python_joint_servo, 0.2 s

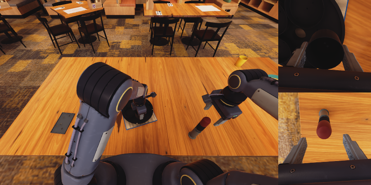R joints -16 -12 -20 117 -28 74 -96, 297 -328 265, 2 -3 -100, 99 17 2, 70. L joints -56 51 -34 103 14 42 -53, 410 -3 89, 1 -1 -100, -95 -31 0, 61. Torso joints 479. Base. Head 0 50. Camera 49 -1 728, 64 0 -77, 0 -100 0
right.servo_j([-0.282, -0.213, -0.356, 2.042, -0.491, 1.285, -1.677])
right.gripper.move(0.070)
left.servo_j([-0.973, 0.894, -0.600, 1.805, 0.239, 0.726, -0.928])
left.gripper.move(0.061)
torso.move(0.479)
base.move(0.000, 0.000, 0.000)
head.move(0.001, 0.878)

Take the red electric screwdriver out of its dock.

right.servo_j([-0.282, -0.209, -0.356, 2.049, -0.495, 1.276, -1.672])
left.servo_j([-0.975, 0.894, -0.601, 1.808, 0.239, 0.720, -0.927])
left.gripper.move(0.051)
